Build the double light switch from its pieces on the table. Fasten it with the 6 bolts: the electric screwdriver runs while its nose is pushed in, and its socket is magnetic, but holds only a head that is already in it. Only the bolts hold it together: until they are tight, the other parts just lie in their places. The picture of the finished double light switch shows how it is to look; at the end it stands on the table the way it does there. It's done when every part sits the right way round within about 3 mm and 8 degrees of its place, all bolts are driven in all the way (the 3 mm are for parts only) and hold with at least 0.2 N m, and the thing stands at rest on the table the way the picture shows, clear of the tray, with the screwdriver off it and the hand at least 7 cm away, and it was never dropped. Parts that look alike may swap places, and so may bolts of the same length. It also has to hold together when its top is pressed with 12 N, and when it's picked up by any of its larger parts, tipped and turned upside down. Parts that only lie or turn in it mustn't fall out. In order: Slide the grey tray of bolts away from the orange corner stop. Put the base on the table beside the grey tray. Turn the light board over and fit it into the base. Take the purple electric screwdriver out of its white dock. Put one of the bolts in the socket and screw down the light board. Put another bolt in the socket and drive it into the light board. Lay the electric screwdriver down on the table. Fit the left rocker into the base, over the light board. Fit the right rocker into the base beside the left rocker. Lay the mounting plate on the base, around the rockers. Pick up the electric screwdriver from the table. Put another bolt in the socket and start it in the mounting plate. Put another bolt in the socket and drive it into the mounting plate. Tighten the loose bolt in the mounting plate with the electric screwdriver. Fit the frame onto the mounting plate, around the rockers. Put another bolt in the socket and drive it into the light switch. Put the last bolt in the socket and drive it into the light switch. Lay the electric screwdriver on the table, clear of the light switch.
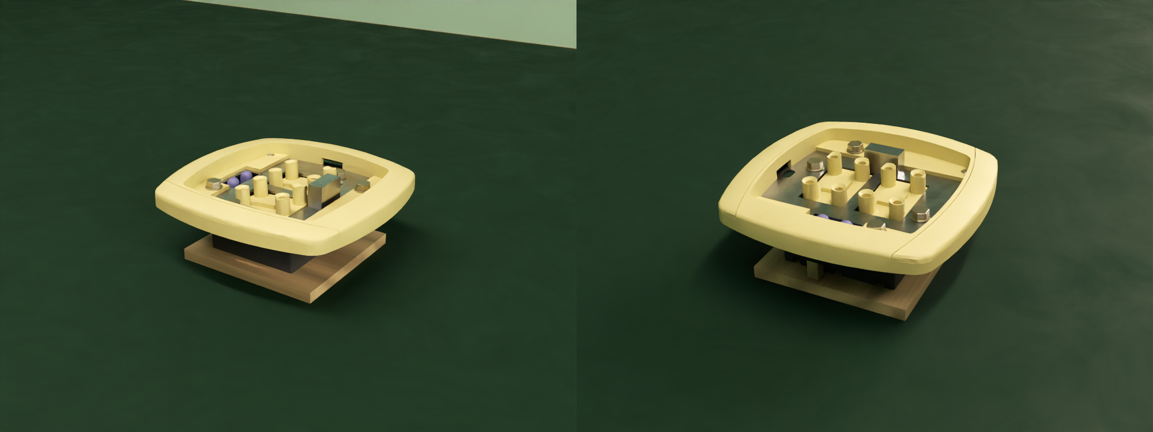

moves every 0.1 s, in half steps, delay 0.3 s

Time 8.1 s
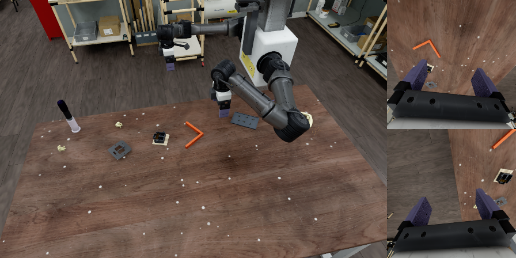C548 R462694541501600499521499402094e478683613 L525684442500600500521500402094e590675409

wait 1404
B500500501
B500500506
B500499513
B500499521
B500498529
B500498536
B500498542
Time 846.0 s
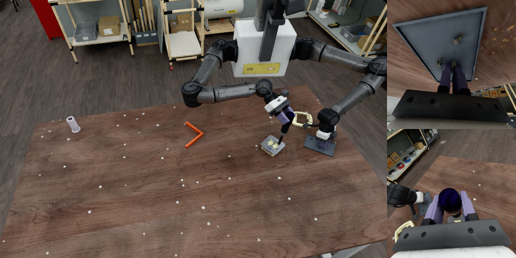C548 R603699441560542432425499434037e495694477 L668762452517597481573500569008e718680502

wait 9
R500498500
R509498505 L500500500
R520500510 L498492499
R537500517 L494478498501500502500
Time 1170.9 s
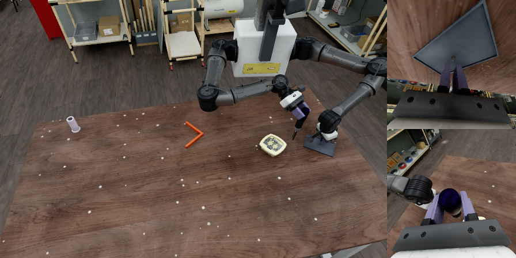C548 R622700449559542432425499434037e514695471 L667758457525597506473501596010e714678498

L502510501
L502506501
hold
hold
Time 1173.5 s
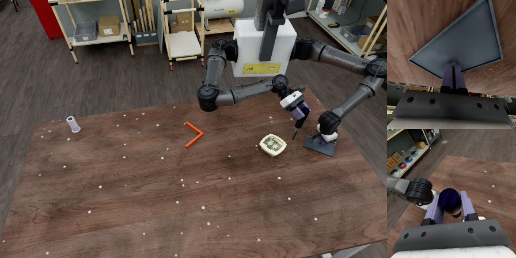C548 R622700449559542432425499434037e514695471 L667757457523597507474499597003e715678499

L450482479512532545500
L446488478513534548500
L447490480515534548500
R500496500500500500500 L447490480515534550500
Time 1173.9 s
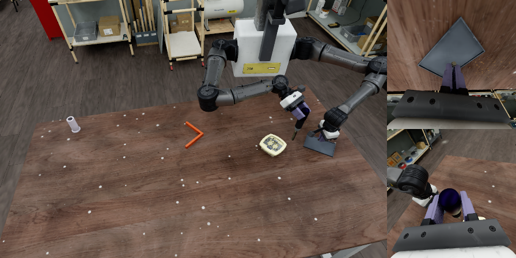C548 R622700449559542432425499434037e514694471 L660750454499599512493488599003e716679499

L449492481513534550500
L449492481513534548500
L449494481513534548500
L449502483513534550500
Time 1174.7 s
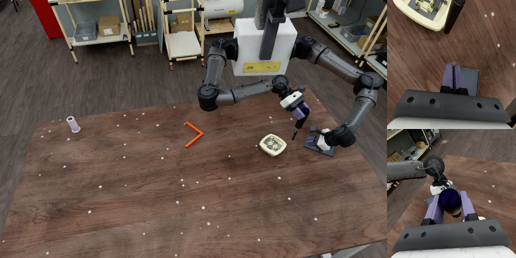C548 R622700449559543432425499434037e514694471 L638748445448572547554486583003e702698489

L464522510506516523500
L472512519503510511500
R500498500 L478504519
L485502514
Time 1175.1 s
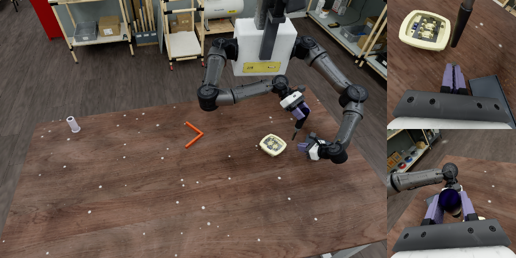C548 R622700449559543432425499434037e514694471 L628754444442551563572498569003e690710484

L491500508e506496500
hold
hold
hold
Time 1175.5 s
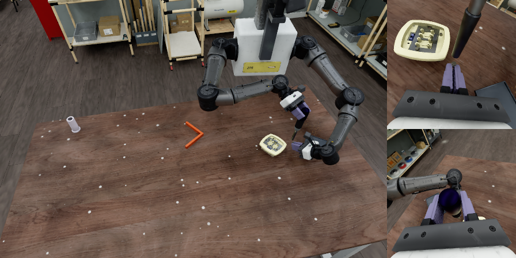C548 R622700449559543432425499434037e514694471 L624755447442549565575499567003e690710484

L500500500
hold
hold
hold
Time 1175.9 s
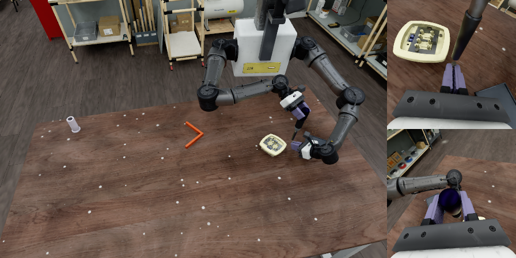C548 R622700449559543432425499434037e514694471 L624755448442549565575499567003e690710484

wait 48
L498496501
L497492503
L495486503501500502500
L495486503
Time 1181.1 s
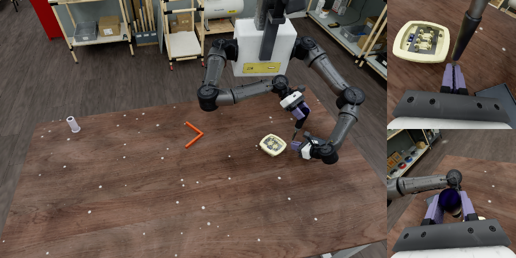C548 R622700449559543432425499434037e514694471 L623755448442549565574499567003e690710484

L498490501
L500492500
L500494500
L500494500500496500500
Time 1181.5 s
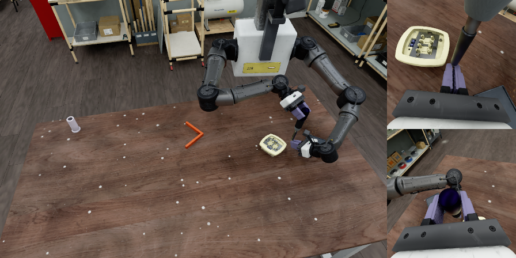C548 R622700449559543432425499434037e514694471 L623752448442548565574500567003e691709484

L502494501500484500500
L501494502502472501500
L504496501502468501500
L504496501499468502500
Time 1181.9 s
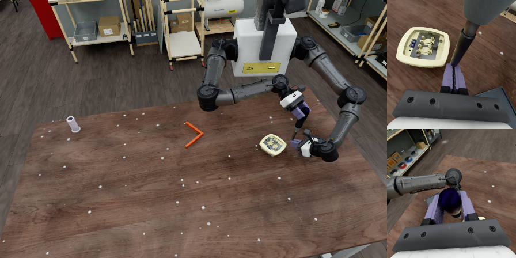C548 R621699449559543432425499434037e514694471 L622752449439549562571500571003e694709486

L502496499499466502500e544496527
L502498499501466502500
L501498498502468501500
L500498500500468500500
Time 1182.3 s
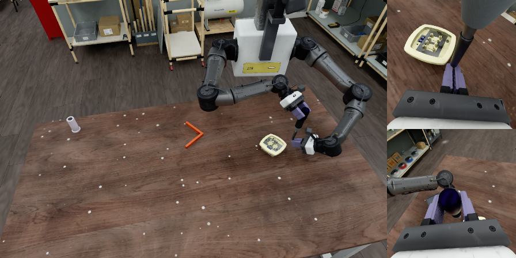C548 R622700449560543432425499434037e514694471 L623751449425548545551500586003e703709492

R500502500 L499498502499468502500
R502500501 L499498504500468500500
L501498504500468500500
L503496503499468502500
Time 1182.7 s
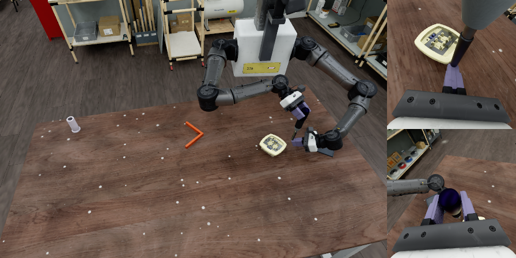C548 R622700449559543432425498434037e514694471 L622752450415548523526499597000e711709498

L504498501499466502500
R500500500 L502498501500468500500e523484521
L501498498500468500500
L501500496500468500500
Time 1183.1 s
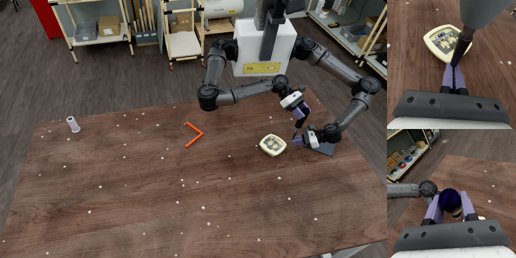C548 R622700449559543432425499434037e514694471 L622751451412548504504500600003e718708504

L498500499500468500500
L499498502499472502500
L499498502499490502500
L500498500500508500500
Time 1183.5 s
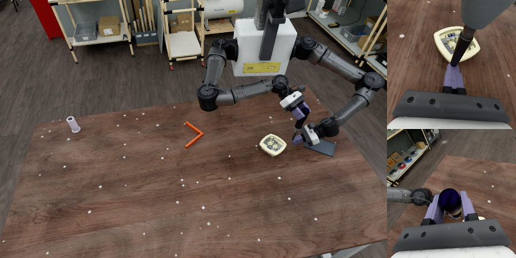C548 R622700449559542431425498434037e514694471 L622751451414548483480500598000e721703507

L500498500500512500500
L500498500499510502500
hold
hold
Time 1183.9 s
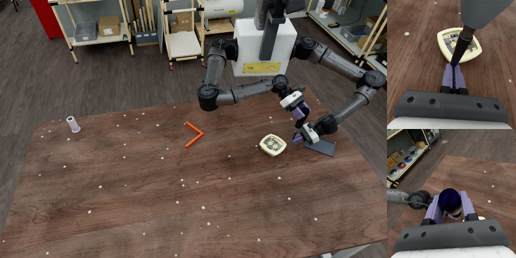C548 R622700449559543432425498434037e514694471 L622751451414548483480500598003e721703507

hold
hold
hold
hold
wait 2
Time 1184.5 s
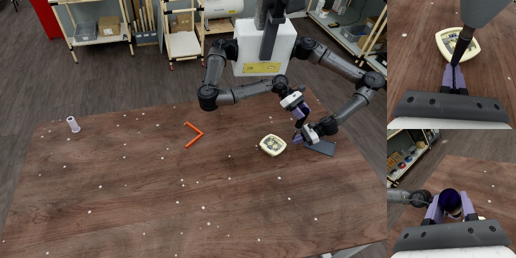C548 R622700449559543432425499434037e514694471 L622751451414548484482500598003e721704507

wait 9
L498500499500500500515
L498500499500500500509
L501498498
hold
hold
R494496498
R486496498
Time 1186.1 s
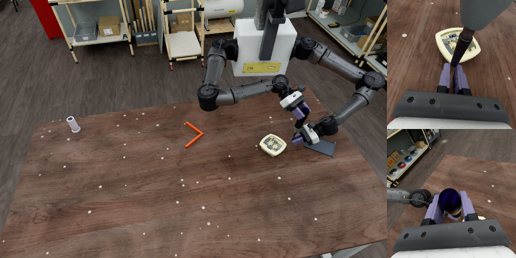C548 R622700449559543432425499434037e514694471 L622751451414548484482500598018e721704507

R467496490
R449498481 L502500501
R435500473 L502500501
R425500466
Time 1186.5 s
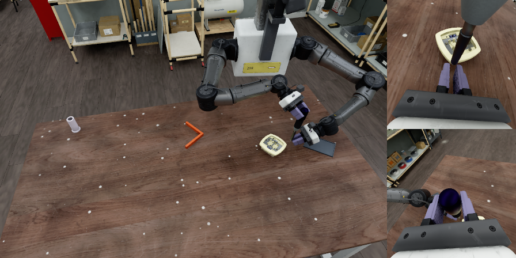C548 R618700448559543432425499434037e510694472 L622751451414548484481500598012e721704507

R425504466 L496488493500506500500
R434506470 L487474482501514498500
R456510479 L482468476501516498500
R480512490 L484468477500514500500
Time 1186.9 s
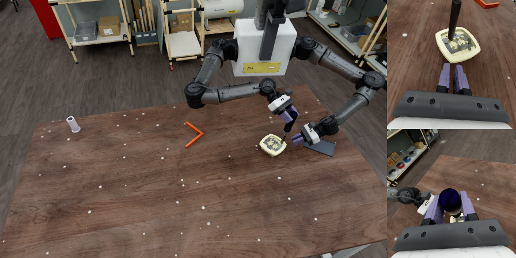C548 R603700441559543432425499434037e495694477 L622750451413548485483500599012e721704507

R496510499 L489478486500510500500
R502504501
hold
hold
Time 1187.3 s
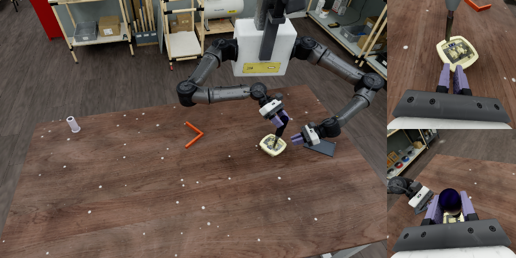C548 R597703439559543432425499434037e489695480 L619744446413548494493500600012e717703502

hold
R500498500
hold
hold
hold
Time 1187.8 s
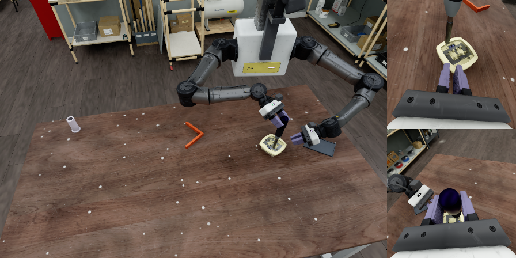C548 R597703439559543432425499434037e489695480 L619744446413548495494500600012e717703502

hold
hold
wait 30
R498502499
R498506501
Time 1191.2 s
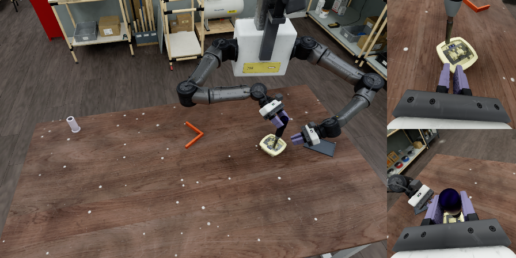C548 R597703439559543432425499434037e489695480 L619744446413548495494500600012e717703502

R498510501
R500510500
R500510500
R500508500
R498504499
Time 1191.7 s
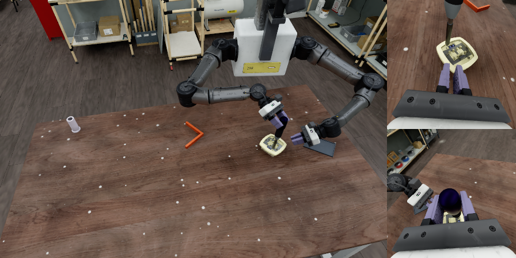C548 R597705439559543432425499434037e489697480 L619744446413548495494500600012e717703502

R498502499
R500502500
R500502500
hold
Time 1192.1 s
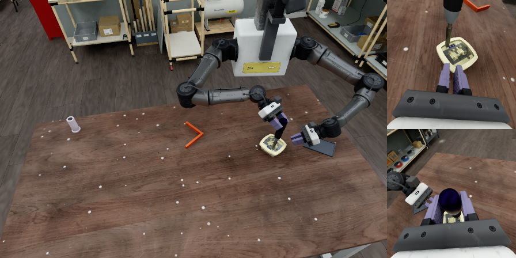C548 R597707439559542432425499434037e489698480 L619744446413548495494500600012e717703502

hold
hold
hold
hold
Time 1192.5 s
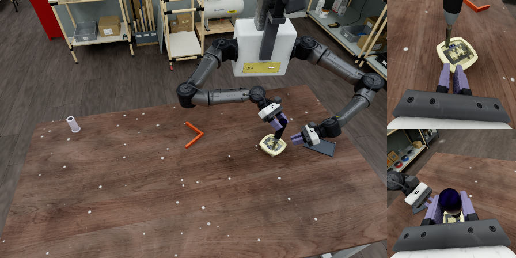C548 R597707439559543432425499434037e489698480 L619744446413548495494500600012e717703502

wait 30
L500500500500500500488
L489502503499500502500
R499500502 L470504510500500506500
L446506520499500512500e483520487
L427508529499500518500
R498500499 L430512527499500518500
L449512518498500514500
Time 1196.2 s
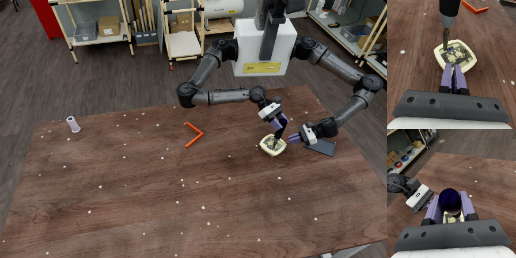C548 R597707439559542432425499434037e489698480 L613745448410544494494500600000e715705500

R500502500 L474512509500500508500
L491512504
L500512500
R500500500 L501510498
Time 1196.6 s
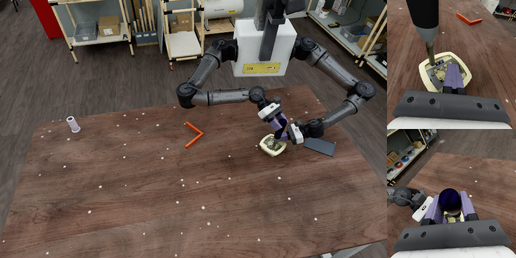C548 R597708439559542432425499434037e489699480 L601747453406534494494500600000e710713499

R499504502
R499508502 L502508501
R498510501
R498512499
